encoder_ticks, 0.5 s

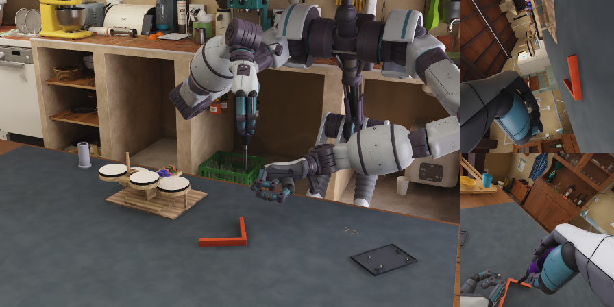R joints 90 31 -40 109 49 -96 31, 768 -86 1090, 3 2 -100, 94 34 4, 25, tips 23 35 153, 33 79 154, 10 82 154. L joints 101 38 -106 114 -34 -54 37, 768 -21 887, 96 12 -24, -17 96 -20, 0, tips 24 -50 133, 28 -66 135, 9 -54 85. Torso joints 418. Base. Camera 2017 472 1547, -84 -41 -37, -44 90 0
3074,2403,1596,3289,2609,951,2405,25,23,35,153,33,79,154,10,82,154,3193,2479,843,3349,1666,1434,2467,0,24,-50,133,28,-66,135,9,-54,85,418,0,0,2048

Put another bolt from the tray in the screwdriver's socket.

3048,2371,1561,3292,2558,971,2432,10,23,61,144,32,69,151,9,65,147,3185,2470,838,3313,1552,1494,2509,0,24,-52,132,28,-66,135,9,-54,84,418,0,0,2048
